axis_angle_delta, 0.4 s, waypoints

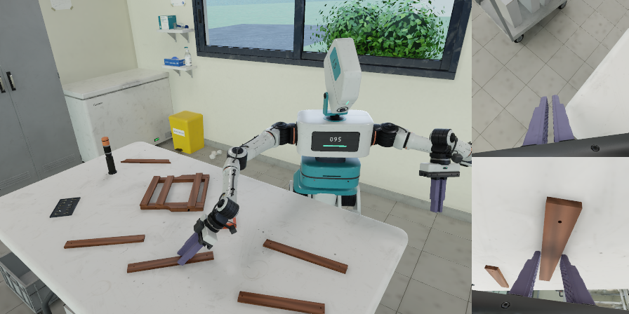R 658 -582 21, 22 -67 -71, 95 31 0, 38. L 458 329 144, 34 -1 -94, 32 -94 12, 9. Base. Camera 1559 -218 875, -89 -14 -44, -14 99 -4

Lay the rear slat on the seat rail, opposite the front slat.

right position: 0.0 0.0 0.4; rotation: -0.86 -0.26 -0.44 0.7; gripper: 2.0
left rotation: -0.02 -0.26 0.96 0.4; gripper: 0.9
